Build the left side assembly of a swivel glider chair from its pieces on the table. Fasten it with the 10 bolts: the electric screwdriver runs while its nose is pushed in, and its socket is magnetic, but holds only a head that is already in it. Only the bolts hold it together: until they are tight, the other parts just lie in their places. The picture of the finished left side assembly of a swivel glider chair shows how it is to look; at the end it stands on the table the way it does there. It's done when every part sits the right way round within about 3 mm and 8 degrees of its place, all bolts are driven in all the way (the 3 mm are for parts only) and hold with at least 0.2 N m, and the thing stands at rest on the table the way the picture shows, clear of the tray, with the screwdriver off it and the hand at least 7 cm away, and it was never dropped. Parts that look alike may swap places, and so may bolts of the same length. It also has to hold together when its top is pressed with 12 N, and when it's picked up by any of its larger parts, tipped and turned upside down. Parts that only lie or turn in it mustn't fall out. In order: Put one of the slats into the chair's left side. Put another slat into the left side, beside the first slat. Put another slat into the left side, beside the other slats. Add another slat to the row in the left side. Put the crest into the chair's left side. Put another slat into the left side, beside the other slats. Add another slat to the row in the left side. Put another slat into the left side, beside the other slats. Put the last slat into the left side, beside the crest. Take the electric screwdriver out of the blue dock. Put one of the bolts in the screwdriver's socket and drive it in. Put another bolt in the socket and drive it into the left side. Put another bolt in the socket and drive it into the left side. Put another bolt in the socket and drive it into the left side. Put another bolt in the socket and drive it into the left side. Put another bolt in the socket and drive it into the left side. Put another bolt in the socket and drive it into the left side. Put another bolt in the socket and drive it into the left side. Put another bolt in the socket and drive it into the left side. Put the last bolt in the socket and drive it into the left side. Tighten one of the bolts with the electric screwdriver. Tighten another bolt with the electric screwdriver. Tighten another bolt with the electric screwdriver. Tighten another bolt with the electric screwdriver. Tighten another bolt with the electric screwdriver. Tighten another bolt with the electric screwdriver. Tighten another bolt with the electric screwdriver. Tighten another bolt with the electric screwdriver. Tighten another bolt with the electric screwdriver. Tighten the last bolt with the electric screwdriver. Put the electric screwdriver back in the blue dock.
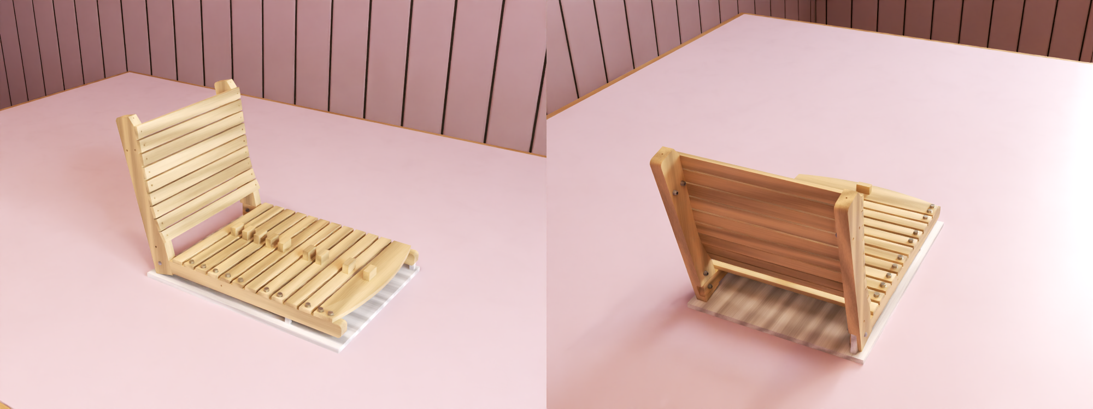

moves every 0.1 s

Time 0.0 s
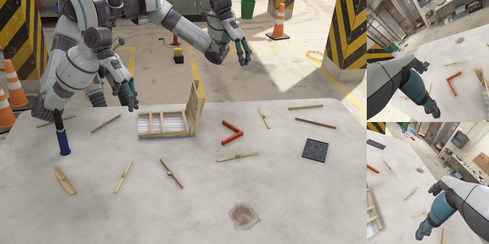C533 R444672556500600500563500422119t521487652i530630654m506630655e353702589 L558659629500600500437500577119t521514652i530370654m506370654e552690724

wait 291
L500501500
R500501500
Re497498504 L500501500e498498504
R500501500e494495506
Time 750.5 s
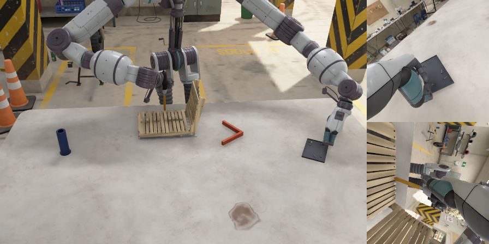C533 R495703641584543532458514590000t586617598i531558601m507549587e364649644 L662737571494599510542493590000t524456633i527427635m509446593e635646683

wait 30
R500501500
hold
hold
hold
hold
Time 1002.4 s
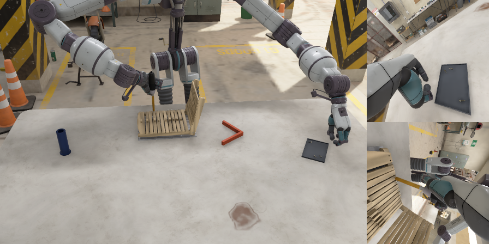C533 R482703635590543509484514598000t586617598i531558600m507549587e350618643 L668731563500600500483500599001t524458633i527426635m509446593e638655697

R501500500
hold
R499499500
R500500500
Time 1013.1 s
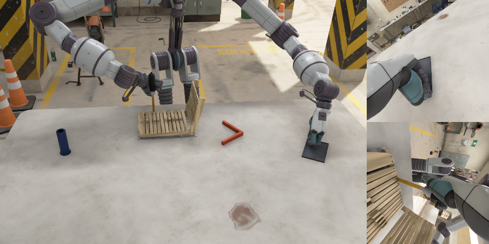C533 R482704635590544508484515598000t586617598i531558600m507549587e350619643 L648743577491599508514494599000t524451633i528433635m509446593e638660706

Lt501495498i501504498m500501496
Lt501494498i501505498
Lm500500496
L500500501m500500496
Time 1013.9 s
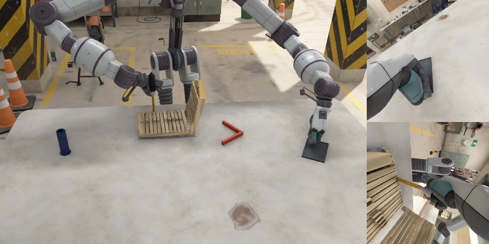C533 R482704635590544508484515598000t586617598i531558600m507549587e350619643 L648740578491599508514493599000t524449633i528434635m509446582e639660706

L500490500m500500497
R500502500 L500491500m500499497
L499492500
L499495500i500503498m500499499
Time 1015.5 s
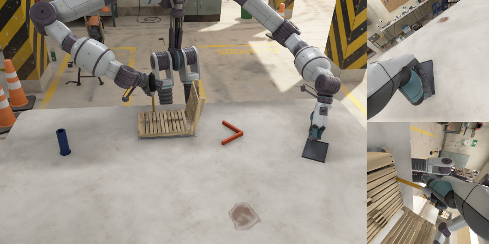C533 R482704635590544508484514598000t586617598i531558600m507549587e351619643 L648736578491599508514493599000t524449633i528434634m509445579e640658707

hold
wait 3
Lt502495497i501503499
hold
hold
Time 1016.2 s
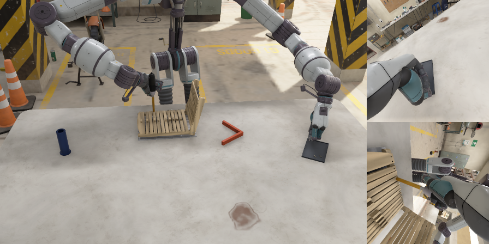C533 R482704635590544508484514598000t586617598i531558600m507549587e351619643 L648736578491599508514493599000t524449633i528435635m509445579e640658707

Li500503499
hold
hold
hold
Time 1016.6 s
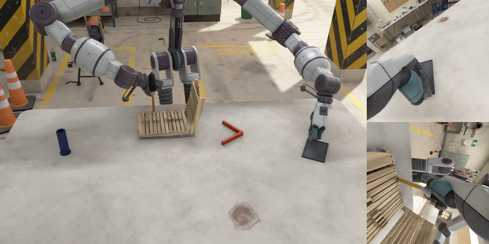C533 R482704635590544508484514598000t586617598i531558600m507549587e351619643 L648736578491599508514493599000t524449633i528435635m509445579e640658707

hold
hold
hold
hold
hold
hold
hold
hold
Lt501495497
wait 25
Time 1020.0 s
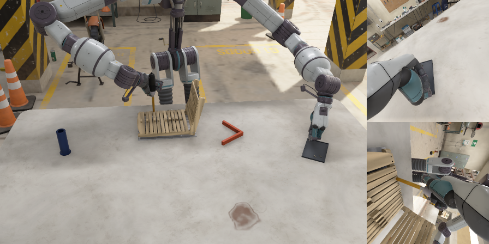C533 R482704635590544508484514598000t586617598i531558600m507549587e351619643 L648736578491599508514493599000t524449633i528435635m509445579e640658707

R499501500 L499499500
R499499500 L494493500499501500500
R499498499501500499500 L487485500498503499500
R499498494505500499500 L478478500497505498500
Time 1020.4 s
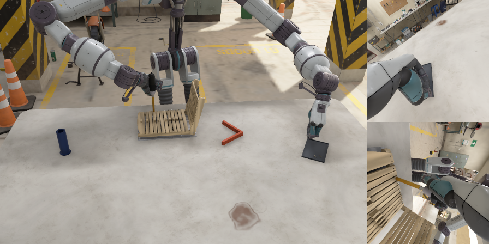C533 R482704634590543509484514598000t586617598i531558600m507549587e350619643 L645733578492599507516495599000t524449633i528435635m509445579e641658709

R499499489509500499500 L470475501496507497500
R498500484513500499500m500502494 L466474502494508497500e508495514
R498501482515500499500 L464474502493509497500i500502499
R498502482516500499500 L463475503493511497500
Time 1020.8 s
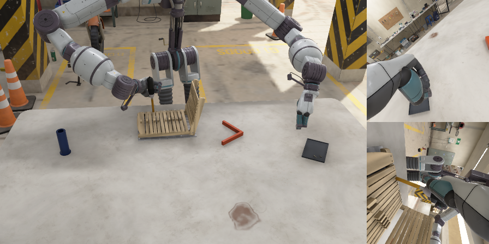C533 R481704628591538517484494599000t586617598i531558600m507549587e354628643 L629720578498600497530503595000t524449633i528434635m509445579e644656715

R498503484516500499500 L462475502493512496500
R499504483516500499500 L464475502493512496500
R500504484515500499500 L464475503492512496500
R500501490509500499500 L465477504492512496500
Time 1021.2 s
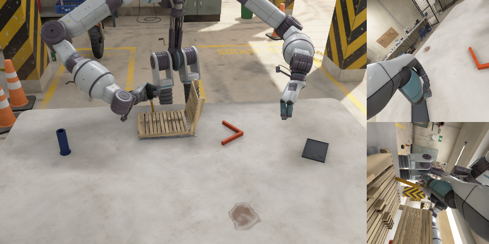C533 R481705621592531525484472595000t586617598i531558600m507549587e360640641 L614709579504599485547511588000t524449633i528434635m509445579e646656719

R500496496503500500500 L466477505492512496500t501495496
R500490498 L466478504492513496500
R500486497 L465481504492513496500
R500481495500501501500 L464483502492512496500
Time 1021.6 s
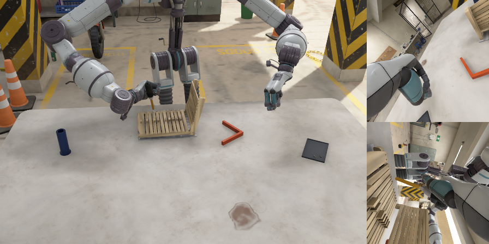C533 R481700620592531525484471594000t586617598i531558600m507549587e360639641 L599699580507596472563517576000t524449633i528435634m509445579e646655721

R501476491501501501500 L464484500492512496500
R508471484503502502500 L464485501492513495500
R515467476505504503500 L464486503492513495500
R519467469505506504500 L463485504492512496500
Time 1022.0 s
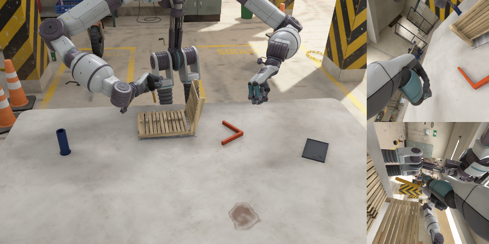C533 R485687611592533523489466593000t586617598i531558600m507549587e360636638 L583693580508591459577520560000t524449633i528435634m509445579e645656719

R521469465506507504500 L463485504491512496500
R523472464507507505500 L463488503491513496500
R524474464507507505500 L462491502492513495500e497500490
R523475461507508505500 L461493501492512495500
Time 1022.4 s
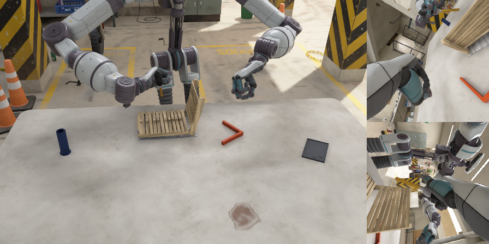C533 R495675595591538517501456590000t586617598i531558600m507549587e366639632 L566687581506584446589521542000t524449633i528435634m509445579e644657716

R522474459508508505500 L458494501492512496500
R522476458508508505500 L456496503492513496500
R522478458508509505500 L455494503492512495500
R524481459507509505500 L455495502492512496500
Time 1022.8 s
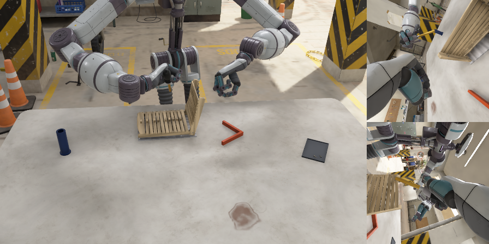C533 R504665576590543512515446583000t586617598i531558600m507549587e375642623 L547685582501576435596518522000t524449633i528435634m509445579e640660710

R525483459507509505500e523502479 L457495502493511496500
R527484457507508505500 L457495502493510496500
R527484456506508505500 L458496502494510497500
R527487458505507505500 L461497501495508498500
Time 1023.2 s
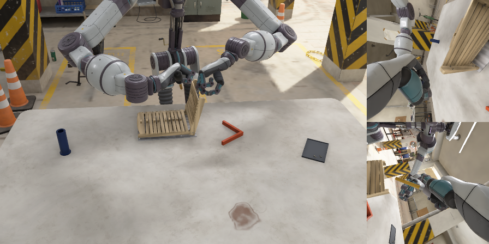C533 R516659558588548508527439575000t586617598i531558600m507549587e387644613 L528682582495570428599514506000t524449633i528435634m509445579e634663702

R526489461505506504500 L465496499496506498500
R524493469503505503500 L470498498497504498500
R521497477501504502500 L477497497498503499500
R514504490 L484495496
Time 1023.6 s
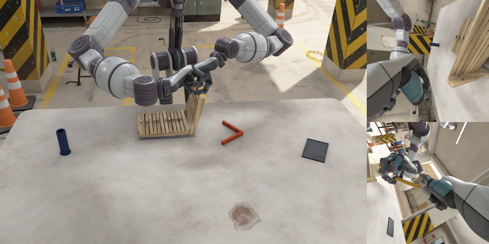C533 R526656545586550506532436570000t586617598i531558600m507549587e400644605 L516681581492567426599512500000t524449633i528435634m509445579e628665695

R508511501 L491493494
R503509504 L497495495
L499496496
L500497498
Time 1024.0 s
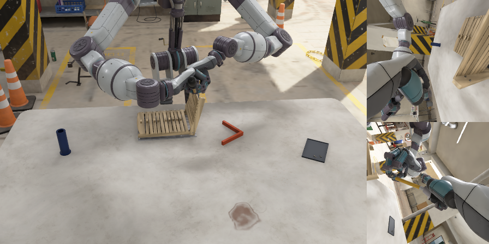C533 R527659546586550505533437570000t586617598i531558600m507549587e402645605 L515679578492567426599512500000t524449633i528435634m509445579e626665691

L500498499i500502500
L500499499
hold
hold
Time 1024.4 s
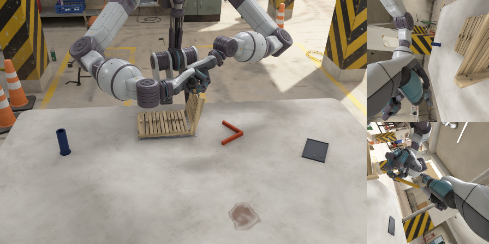C533 R527659546586550505533437570000t586617598i531558600m507549587e401645605 L515678578492567426599512500000t524450633i528435634m509445579e626664691

hold
L500500501
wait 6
R500499500501500501500
hold
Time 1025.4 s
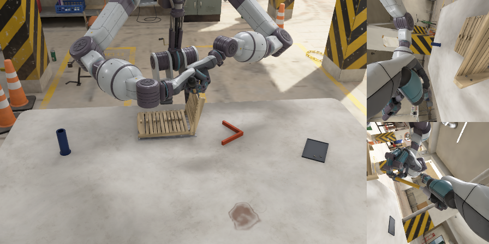C533 R527659546586550505533436570000t586617598i531558600m507549587e401645605 L515678578492567426599512500000t524450633i528435634m509445579e626665691

hold
Lt501494496
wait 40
L500499498501502498500
L501497495502504493500i500501500
L501495493502504493500
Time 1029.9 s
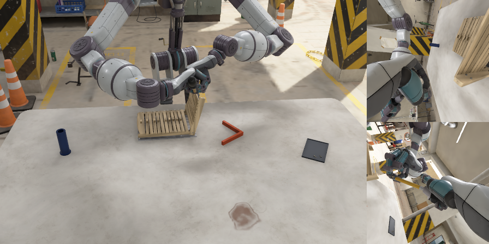C533 R527659546586550505533436570000t586617598i531558600m507549587e402645605 L515678577493568427600507497000t524450633i528435634m509445579e626662688

R499500500 L500496494
L500497497501501499500
L500497499
L500497498
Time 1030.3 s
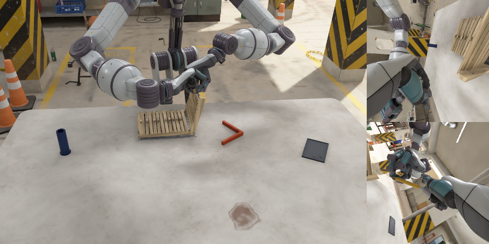C533 R527659546586550505533436570000t586617598i531558600m507549587e401645605 L515677576493569428600504495000t524449633i528434634m509445579e626659684

L499498497
L499498497
L500498497
L500499498t501495498i501503499
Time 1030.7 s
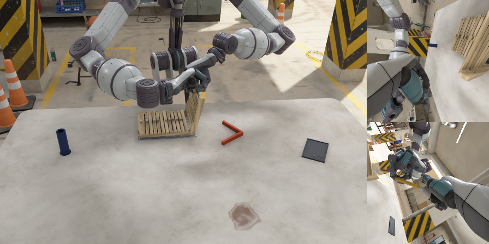C533 R527659546586550505533436570000t586617598i531558600m506549587e401645605 L515676574494569428600504495000t524449632i528434635m509445579e626658683

L500499498
L499500498
L500501498
hold
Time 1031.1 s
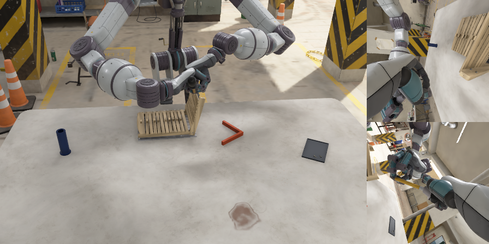C533 R527659546586551506533437570000t586617598i531558600m506549587e402645605 L514676574493569428600504495000t524449633i528433635m509445579e626658683

L500501499502500500500
L500500498506500499500
L500498498511500499500
Ri501499495 L499496498514500499500
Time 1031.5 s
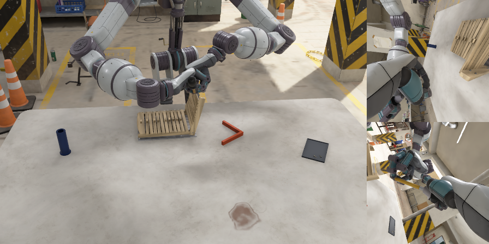C533 R527659546586550505533437570000t586617598i531558600m506549587e402645605 L515676574494573432600504495000t524449633i528433635m509445579e625655679

L500496497515499498500
L499495497513500498500
Ri500499495 L499495497509500499500i500504498
L499495497
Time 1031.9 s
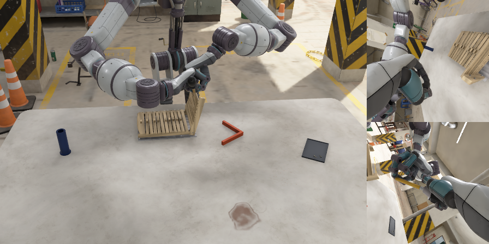C533 R527659546586551506533437570000t586617598i532558600m506549587e402645605 L514675574496586448600502496000t525449633i528434635m509445579e623650672

L498495497
hold
L500497497
L501499497
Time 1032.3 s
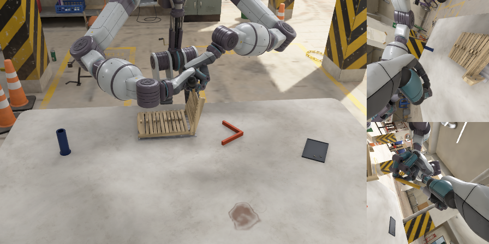C533 R527659546586551506533437570000t586617598i531558600m506549587e402645604 L514674573496586449600502496000t526449633i528434635m509445579e622649671

Lt499497498i500502500m500500501
L500498499m500500503
Lm500500504
hold
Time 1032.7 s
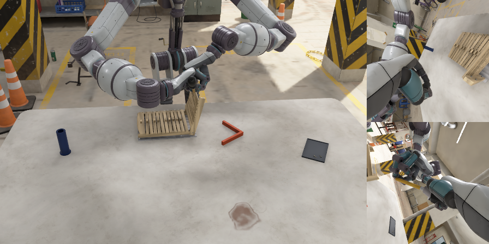C533 R527659546586551506532437570000t586617598i531558600m506549587e402645604 L514674573496586449600502496000t526450633i528435635m509445582e622650671

hold
Lm500501501
hold
L501499499
L502501501t498497498m500500499
L502502502t498498499i500501500
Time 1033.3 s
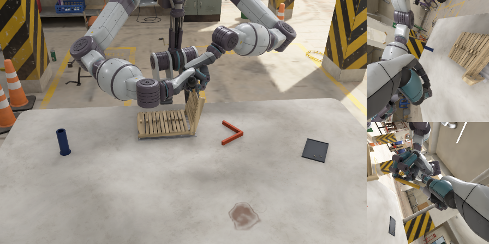C533 R527659546586551506533437570000t586617598i531558600m506549586e402645604 L514675574496586449600502496000t525450633i528435635m509446583e623650671

L502502502m500500501
L501503502t499499499i500500499m500500502
L501504503m500500503
L500506506m500500503
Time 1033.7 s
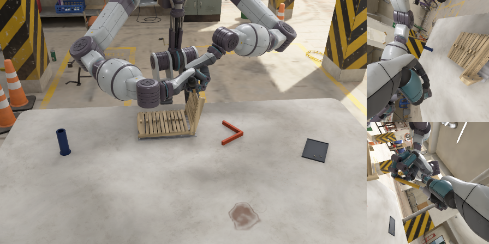C533 R527659546586550505533437570000t586617598i531558600m506549587e402645605 L514676575496586449600502496000t524449633i528434635m509446585e623650672

L500508509i500500501m500500503
L501507508m500500503
L501503504i500501500m500500503
Li500501499
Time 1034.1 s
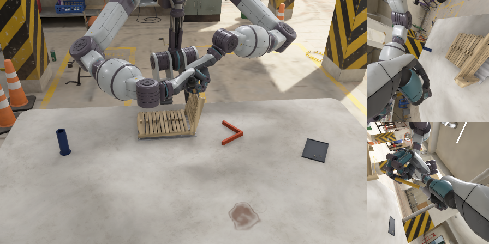C533 R527659546586550505533436570000t586617598i531558600m506549587e401645605 L515679578496586449600502496000t524449633i528434636m509446589e624652675

hold
hold
hold
L500500502t500501500i500499500m500500501
L500501503i500499500m500500502
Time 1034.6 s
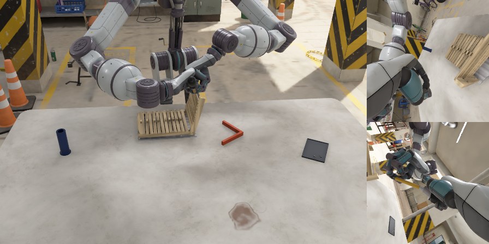C533 R527659546586550505533436570000t586617598i531558600m506549587e401645605 L515679578496586449600502496000t524450633i528433635m509446590e624652675

L501502505t500504500i499496500m500500503
L501500507t500508500i499493500
L501500507
hold
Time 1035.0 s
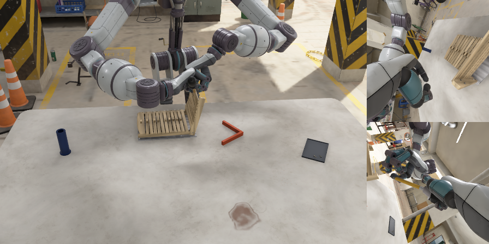C533 R527659546586550505533436570000t586617598i531558600m506549587e401645605 L515679580496586449600502496000t524457633i527427635m509446593e625652676

L499500501
Li500499500
hold
hold
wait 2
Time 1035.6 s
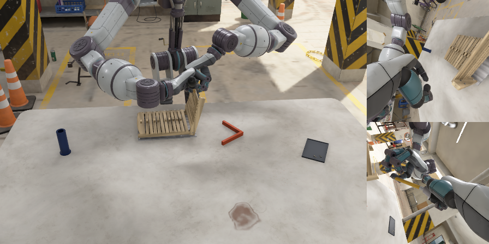C533 R527659546586550505533436570000t586617598i531558600m506549587e401645605 L515679580496586449600502496002t524458633i527426635m509446593e625653676

hold
hold
hold
hold
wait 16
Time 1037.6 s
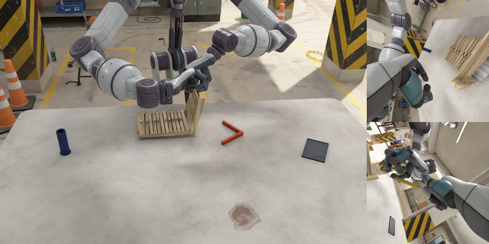C533 R527659546586550505533436570000t586617598i531558600m506549587e401645605 L515679580496586449600502496002t524458633i527426635m509446593e625653676

hold
hold
R499498499 L500499502
R499496496 L501497504
R494494498498499500500 L507497507501499500500
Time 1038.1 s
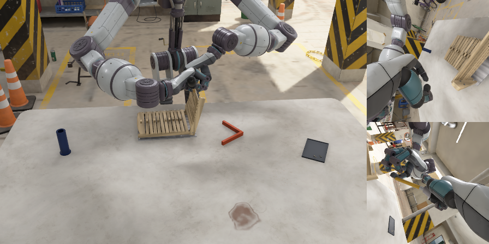C533 R527658545586550505533437570000t586617598i531558600m506549587e402645605 L515678582496586449600502496002t524458633i527426635m509446593e626652677

R488494503497497500500 L515498509501498501500
R481500517494495499500 L528502507501495502500
R477508533491492498500 L540507502502492502500
R474513543489490497500 L547510498503489503500
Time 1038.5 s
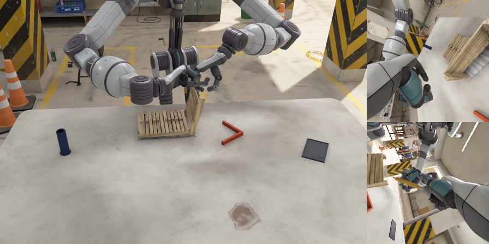C533 R518660555587548507525444579000t586617598i531558600m506549587e395644608 L529680583498587451600505506002t524458633i527426635m509446593e632652685

R474511544488489497500 L549512495503486503500
R476511545487488497500 L549514494504485503500
R477512548487487496500 L549514494504485504500
R477513548487487496500 L549514494503484504500
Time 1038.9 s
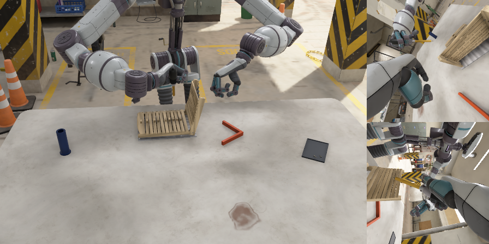C533 R508665575589545512507460592000t586617598i531558600m506549587e382642617 L551686581503590457595510528002t524458633i527426635m509446593e639653697

R476513548487487497500 L550513493503483504500
R477512547488487497500 L549512492504483504500
R478514547488487497500 L547513492504483504500
R478515546488488497500 L543514493504482504500
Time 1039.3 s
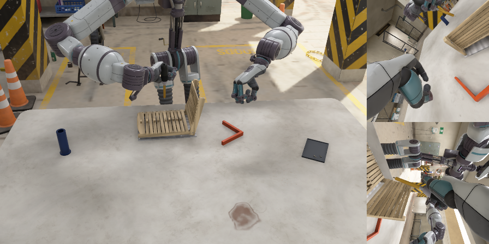C533 R498671596588543519489479597000t586617598i531558600m506549587e370637625 L572692578507593464584514552002t524458633i527426635m509446593e643654707

R476516545488488498500 L543513493504482503500
R476517544488488498500 L542511492504483503500
R476518543488489497500 L542511492503483504500
R474519541489490498500 L543511493503483504500
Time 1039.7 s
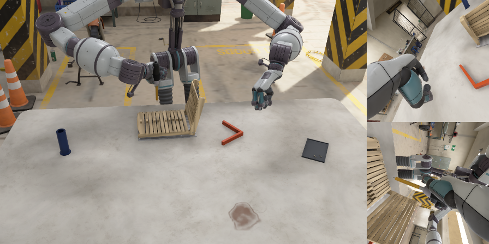C533 R488679615587542525474498596000t586617598i531558600m506549587e360628632 L590697575509596472567515573002t524458633i527426635m509446593e644655712

R472520540490490498500 L544510493504483503500
R472522540491490498500 L544511493504483503500
R474525539491492499500 L544512493504483504500e502499503
R478526531493494500500 L545513493504483504500
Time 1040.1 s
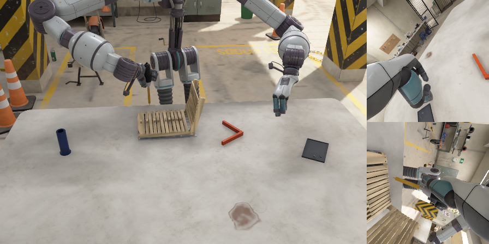C533 R476689632586542529463512592000t586617598i531558600m506549587e352615638 L610702572509598481545513588002t524458633i527426635m509446593e645655714

R482525522496495500500 L546513492503482503500
R489522513498497501500 L547515493504482503500
R495517506 L548514493504483504500
R498511502 L549512492504483503500
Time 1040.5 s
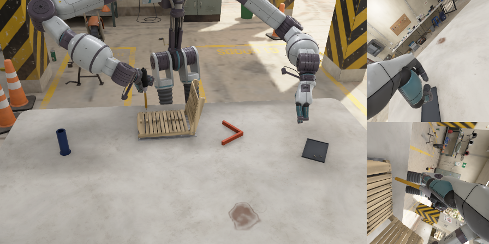C533 R472698637585543531460515590000t586617598i531558600m506549587e351614640 L631708569506599490520509598002t524458633i527426635m509446593e644655713

R499506500 L550515493504484503500
R500503500 L551517493503484503500
R500502500 L552519493503485503500
L547521493503486502500
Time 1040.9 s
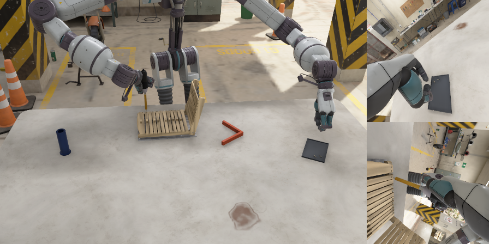C533 R472700637585543531460515590000t586617598i531558600m506549587e351616640 L652716567502600497497503600002t524458633i527426635m509446593e643655708

L543520493502488502500
L534522493502491501500
L525525495502493500500e493499484
L514524496
